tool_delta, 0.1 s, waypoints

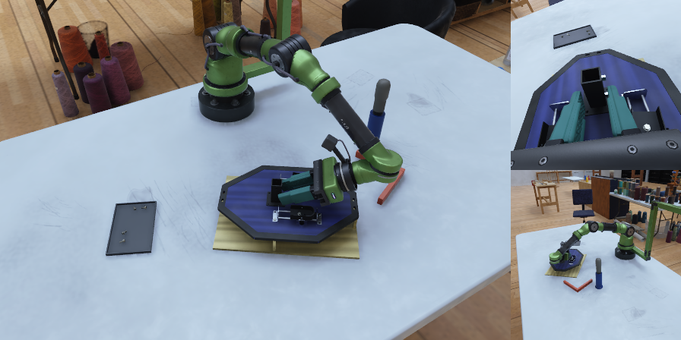R 61 692 672, -90 42 8, 8 0 100, 32. Camera 768, -1 68 73, 100 1 0

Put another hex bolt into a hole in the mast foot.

R504500481500498501499
